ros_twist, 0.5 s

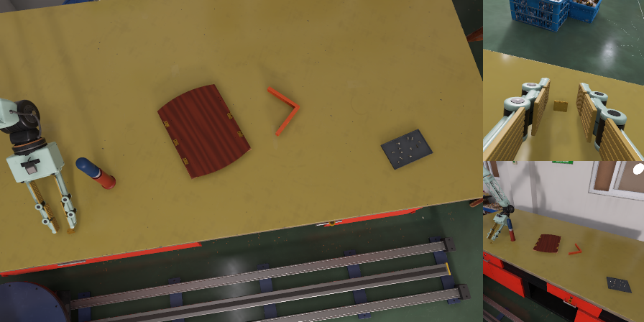R 356 -479 57, -82 -10 -57, -13 99 0, 41. Base. Camera 102 -1008 1235, 29 -4 -95, -15 -99 -1

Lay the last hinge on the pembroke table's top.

twist: {linear: {x: -0.013, y: -0.003, z: -0.046}, angular: {x: -0.01, y: 0.04, z: -0.01}}
gripper: {position: 0.041}
cmd_vel: {linear: {x: 0.000, y: 0.000}, angular: {z: 0.000}}
